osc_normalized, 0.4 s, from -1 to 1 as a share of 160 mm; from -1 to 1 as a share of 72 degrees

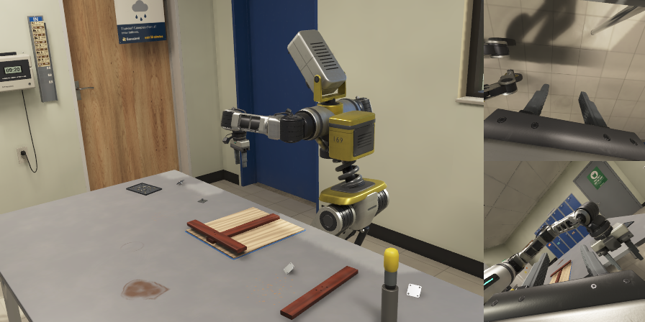R 436 -91 1008, 5 98 20, 87 6 -50, 60. L 539 51 829, 0 -1 -100, 98 -22 0, 58. Base. Camera -1199 1578 1529, 72 -63 -29, -67 -74 -5

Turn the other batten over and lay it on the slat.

[0.016, 0.105, -0.004, 0.001, -0.002, 0.031, -0.09, -0.017, 0.127, 0.000, 0.000, 0.003, 0.031, -0.05, -0.171, 0.002, -0.012]
